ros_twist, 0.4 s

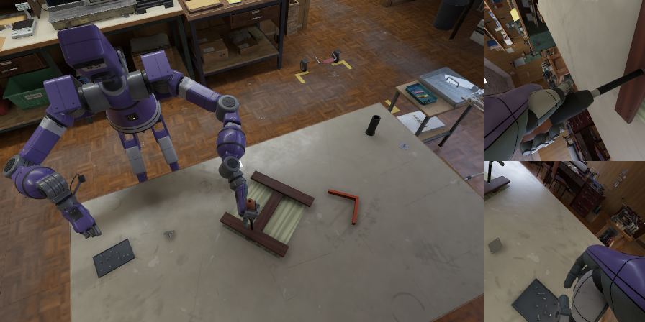R 558 -214 173, -1 -1 -100, 94 34 -1, 5, tips 17 33 107, 18 62 108, 6 44 74, -10 41 66. L 756 370 182, 66 68 -32, -69 72 9, 0, tips 65 -96 78, 22 -31 75, 5 -27 67, -11 -26 63. Base. Camera 1177 169 1119, -58 19 -79, 37 93 -5

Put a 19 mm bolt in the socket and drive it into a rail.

right_twist: {linear: {x: 0.000, y: 0.000, z: 0.000}, angular: {x: 0.00, y: 0.00, z: 0.00}}
right_gripper: {position: 0.005}
right_thumb: {thumb_x: 0.000, thumb_y: 0.000, thumb_z: 0.000}
right_index: {index_x: 0.000, index_y: 0.000, index_z: 0.000}
right_middle: {middle_x: 0.000, middle_y: 0.000, middle_z: 0.000}
right_ring: {ring_x: 0.000, ring_y: 0.000, ring_z: 0.000}
left_twist: {linear: {x: 0.001, y: 0.001, z: -0.006}, angular: {x: 0.00, y: 0.00, z: 0.00}}
left_gripper: {position: 0.000}
left_thumb: {thumb_x: 0.000, thumb_y: 0.000, thumb_z: 0.000}
left_index: {index_x: 0.000, index_y: 0.000, index_z: 0.000}
left_middle: {middle_x: 0.000, middle_y: 0.000, middle_z: 0.000}
left_ring: {ring_x: 0.000, ring_y: 0.000, ring_z: 0.000}
cmd_vel: {linear: {x: 0.000, y: 0.000}, angular: {z: 0.000}}
